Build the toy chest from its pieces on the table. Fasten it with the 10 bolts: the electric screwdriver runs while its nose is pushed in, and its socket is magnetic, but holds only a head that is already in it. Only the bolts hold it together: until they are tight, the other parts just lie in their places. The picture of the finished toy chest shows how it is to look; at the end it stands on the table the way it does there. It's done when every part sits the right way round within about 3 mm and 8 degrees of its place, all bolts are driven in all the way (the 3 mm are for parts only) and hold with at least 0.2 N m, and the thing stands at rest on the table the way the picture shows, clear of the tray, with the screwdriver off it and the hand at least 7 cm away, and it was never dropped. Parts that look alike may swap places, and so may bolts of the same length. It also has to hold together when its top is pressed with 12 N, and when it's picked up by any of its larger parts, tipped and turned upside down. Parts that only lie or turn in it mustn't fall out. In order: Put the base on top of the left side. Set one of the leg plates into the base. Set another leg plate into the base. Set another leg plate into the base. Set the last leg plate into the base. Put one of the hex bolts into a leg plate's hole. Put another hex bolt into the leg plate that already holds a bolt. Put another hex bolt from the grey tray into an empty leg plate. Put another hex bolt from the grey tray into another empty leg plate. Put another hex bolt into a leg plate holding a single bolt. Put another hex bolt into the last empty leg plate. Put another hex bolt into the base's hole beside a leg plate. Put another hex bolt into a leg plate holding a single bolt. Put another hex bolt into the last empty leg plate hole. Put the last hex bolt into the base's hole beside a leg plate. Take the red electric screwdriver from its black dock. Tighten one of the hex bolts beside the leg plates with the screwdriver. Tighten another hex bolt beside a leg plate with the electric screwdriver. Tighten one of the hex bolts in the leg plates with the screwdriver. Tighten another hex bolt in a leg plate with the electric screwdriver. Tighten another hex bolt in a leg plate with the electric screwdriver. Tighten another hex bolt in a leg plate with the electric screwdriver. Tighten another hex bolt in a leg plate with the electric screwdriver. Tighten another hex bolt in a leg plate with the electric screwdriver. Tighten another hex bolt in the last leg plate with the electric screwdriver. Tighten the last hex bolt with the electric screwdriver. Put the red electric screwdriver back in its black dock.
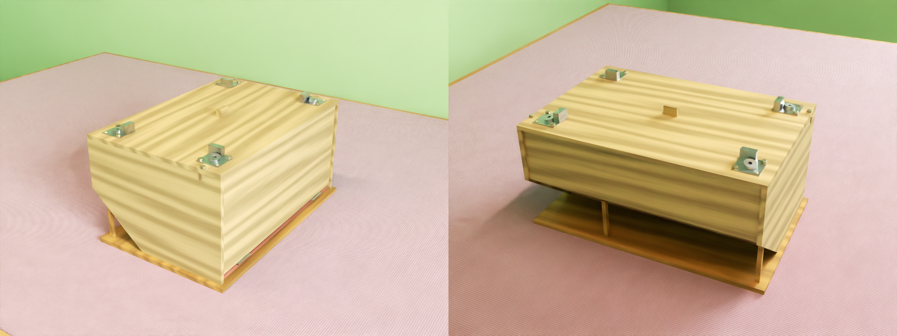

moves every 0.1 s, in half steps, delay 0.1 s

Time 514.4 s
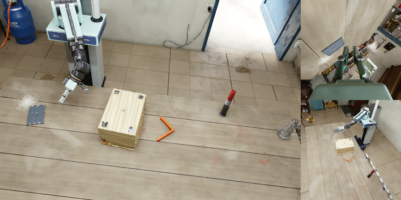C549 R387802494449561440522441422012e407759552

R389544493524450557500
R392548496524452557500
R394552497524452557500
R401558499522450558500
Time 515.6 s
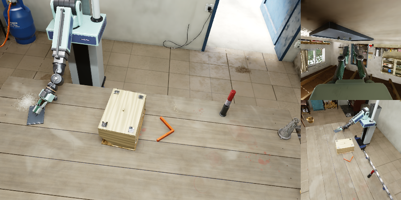C549 R348828493453545424587506450012e376787557

R498512501
R501508502
hold
hold
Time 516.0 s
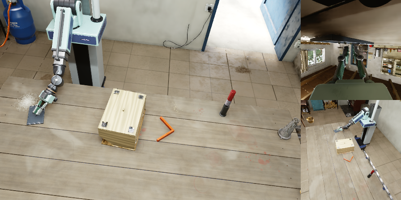C549 R347830494453545424587506450012e376789558

hold
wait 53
R499504498
R497508500499502498500
R497510500
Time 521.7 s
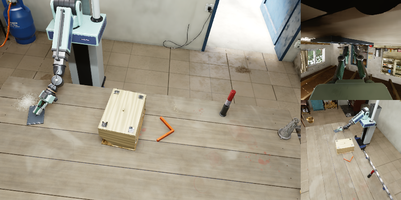C549 R347831494453545424587506450012e376789558

R500510500
R500508500
R500508500
hold
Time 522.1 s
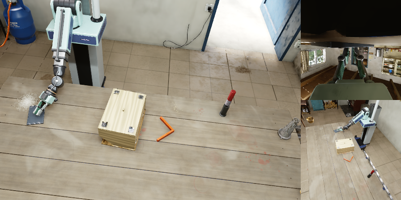C549 R347832494453545424586505449012e376790557

R501504502
hold
hold
hold
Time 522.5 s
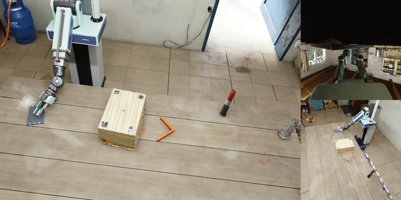C549 R347833494453544424586505450012e376791557

R500502500502500499488
hold
hold
hold
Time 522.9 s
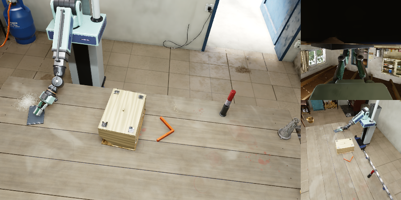C549 R347833494453545424586505450006e376791557

hold
hold
hold
hold
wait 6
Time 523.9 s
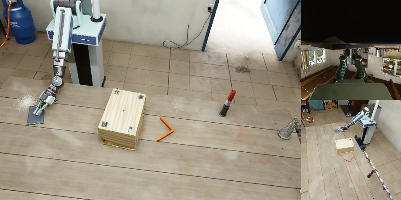C549 R347833494453545424586505450006e376791557

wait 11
R500492500
R502472499
R508446494503500498500
R523422491509500496500
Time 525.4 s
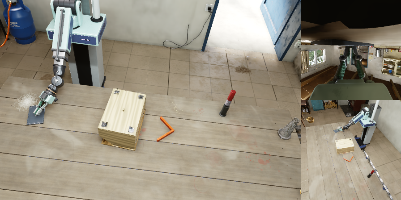C549 R348829494453546424586505449006e376787557

R541410485514500492500
R562408480522500489500
R582412473525498487500
R597420467528498485500
